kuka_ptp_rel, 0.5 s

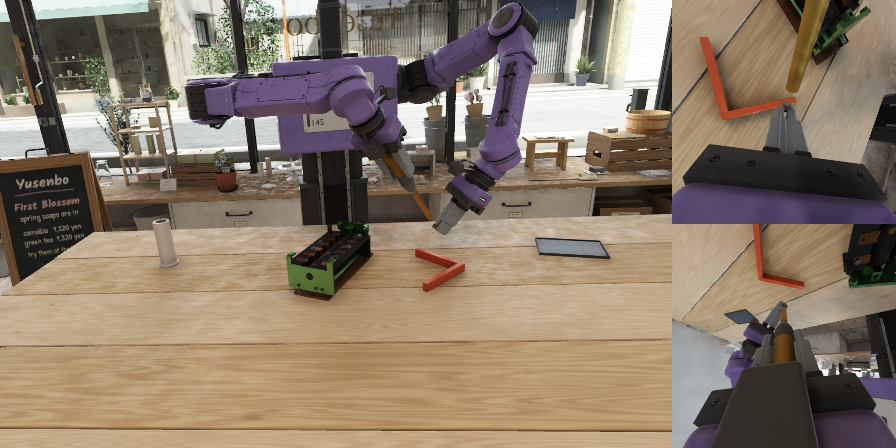R joints 93 19 91 78 -32 -88 118, 499 67 234, -25 52 -81, -64 -72 -27, 30. L joints 128 36 15 107 8 -42 100, 449 179 79, -9 -58 -81, -97 -14 21, 4. Torso joints 722. Base. Camera 1412 -186 475, -93 12 -35, 14 99 -6

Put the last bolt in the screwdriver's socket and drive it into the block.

R: PTP_REL {A1 -0.23, A2 -0.80, A3 -1.00, A4 0.07, A5 -0.71, A6 1.77, A7 -0.53}
R: GRIP(0.0)
L: PTP_REL {A1 0.74, A2 0.23, A3 0.00, A4 0.30, A5 -0.37, A6 -0.42, A7 0.82}
L: GRIP(0.0)
SET_torso({t1 -4.4})
